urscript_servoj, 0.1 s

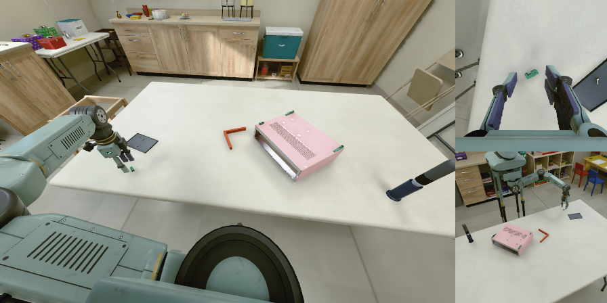R joints -94 105 105 80 74 78 -95, 565 500 47, -1 3 -100, 92 39 1, 51. Torso joints 612. Base. Camera 233 10 578, 65 9 -75, 13 -99 0
servoj([-1.6324, 1.8358, 1.8371, 1.3907, 1.2904, 1.3603, -1.6663])
rq_move(148)
set_torso([0.612])
set_base([0.000, 0.000, 0.0000])

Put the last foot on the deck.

servoj([-1.6245, 1.8424, 1.8544, 1.3734, 1.2581, 1.3520, -1.9090])
rq_move(156)
